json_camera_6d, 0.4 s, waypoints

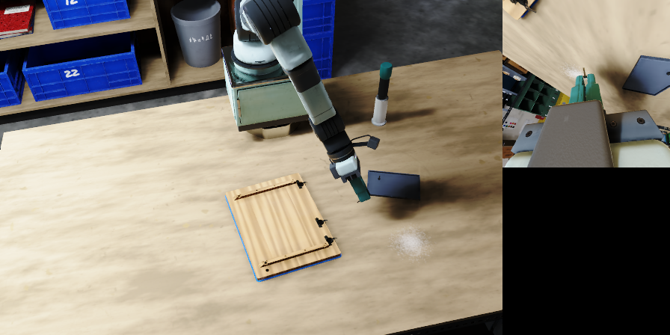R 298 73 1427, 48 83 29, 15 -41 90, 6. Camera 1173, -6 -70 -71
{"arm": {"position": [0.298, 0.073, 1.427], "rotation": [-0.864, 0.389, 0.321, 0.151, -0.408, 0.900], "gripper": 0.006}}

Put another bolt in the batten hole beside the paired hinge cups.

{"arm": {"position": [0.250, 0.107, 1.397], "rotation": [-0.559, 0.430, 0.709, 0.514, -0.491, 0.703], "gripper": 0.000}}
